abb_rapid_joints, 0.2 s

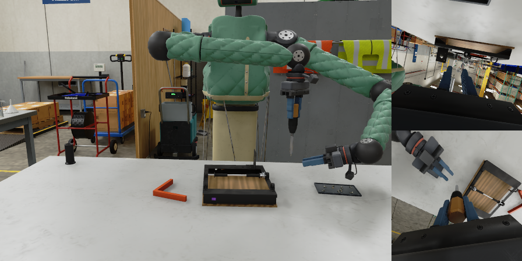R joints 88 10 -94 96 -93 85 -139, 697 200 286, 1 0 -100, 70 -71 0, 31. L joints 48 54 -71 87 144 -69 78, 713 253 111, -25 -92 -30, 96 -26 0, 23. Torso joints 774. Camera 1870 -37 475, -97 -10 -21, -10 99 0
T_ROB_R: MoveAbsJ [88.0,10.1,-94.2,95.7,-93.5,85.2,-138.5], vmax, fine, tool0;
T_ROB_R: g_MoveTo 31.0;
T_ROB_L: MoveAbsJ [48.3,54.4,-71.0,86.8,144.4,-69.3,77.6], vmax, fine, tool0;
T_ROB_L: g_MoveTo 22.6;
Set_torso [774.1];

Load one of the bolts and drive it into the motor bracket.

T_ROB_R: MoveAbsJ [88.1,14.9,-94.2,102.8,-93.8,85.5,-126.3], vmax, fine, tool0;
T_ROB_R: g_MoveTo 20.7;
T_ROB_L: MoveAbsJ [53.4,58.9,-75.6,92.6,132.4,-65.1,86.0], vmax, fine, tool0;
T_ROB_L: g_MoveTo 12.6;
Set_torso [775.1];
